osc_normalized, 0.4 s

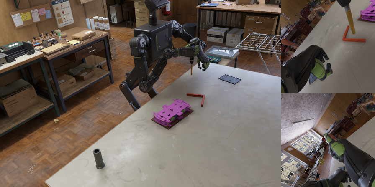R 403 18 1118, 26 97 4, 96 -26 7, 0, tips 67 95 80, 21 43 75, 5 41 74, -11 39 73, -28 41 73. L 402 94 892, 0 0 -100, -94 34 0, 4, tips 17 -33 106, 18 -61 108, 6 -44 74, -10 -40 66, -22 -39 60. Base. Camera 1198 -1468 1759, -59 62 -52, 76 64 -9

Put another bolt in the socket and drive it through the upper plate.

[0.001, -0.026, 0.000, 0.000, 0.000, 0.000, 1.00, 0.000, 0.000, 0.000, 0.000, 0.000, 0.000, 0.000, 0.000, 0.000, 0.000, 0.000, 0.000, 0.000, 0.000, 0.000, 0.001, -0.021, 0.002, 0.004, 0.001, 0.000, 0.91, 0.000, 0.000, 0.000, 0.000, 0.000, 0.000, 0.000, 0.000, 0.000, 0.000, 0.000, 0.000, 0.000, 0.000, 0.000, -0.002, 0.009, 0.000]
